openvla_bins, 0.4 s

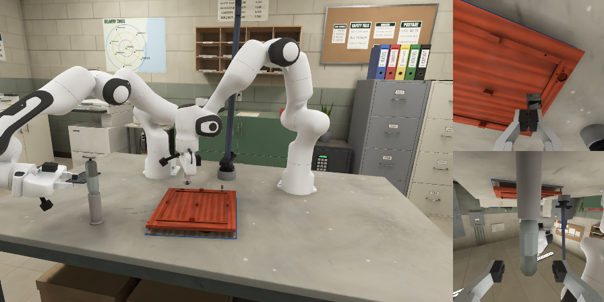R -515 99 869, 93 12 34, -31 -25 92, 62. L -158 101 1055, -3 97 26, -30 -26 92, 2. Camera 494, 3 -97 -25

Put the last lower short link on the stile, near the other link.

128 128 128 128 128 128 197 104 140 170 125 186 142 0
